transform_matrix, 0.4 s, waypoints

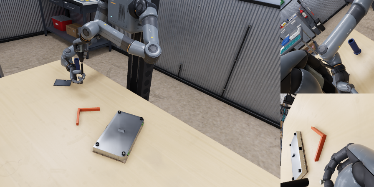R 424 62 109, -53 85 5, 61 42 -67, 0, tips 17 39 107, 24 51 109, 6 44 68, -13 41 60. L 425 60 282, 0 -3 -100, -19 98 -3, 23, tips 17 -29 123, 25 -66 124, 6 -70 124, -14 -43 57. Base. Camera 923 1168 848, -55 -60 -57, -77 63 9
right matrix: 0.588 0.610 -0.531 0.424 0.324 0.424 0.846 0.062 0.741 -0.669 0.051 0.109; gripper: 0.000; thumb: 0.017 0.039 0.107; index: 0.024 0.051 0.109; middle: 0.006 0.044 0.068; ring: -0.013 0.041 0.060
left matrix: -0.982 -0.191 0.003 0.425 -0.191 0.981 -0.032 0.060 0.003 -0.032 -0.999 0.282; gripper: 0.023; thumb: 0.017 -0.029 0.123; index: 0.025 -0.066 0.124; middle: 0.006 -0.070 0.124; ring: -0.014 -0.043 0.057
base: 0.000 0.000 0.000

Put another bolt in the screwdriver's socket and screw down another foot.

right matrix: 0.621 0.579 -0.528 0.423 0.348 0.401 0.848 0.060 0.702 -0.710 0.047 0.113; thumb: 0.018 0.042 0.106; index: 0.024 0.047 0.106
left matrix: -0.982 -0.191 0.004 0.417 -0.191 0.981 -0.033 0.060 0.002 -0.033 -0.999 0.274; gripper: 0.008; thumb: 0.021 -0.062 0.109; index: 0.025 -0.052 0.120; middle: 0.005 -0.049 0.115; ring: -0.013 -0.042 0.058
base: 0.000 0.000 0.001
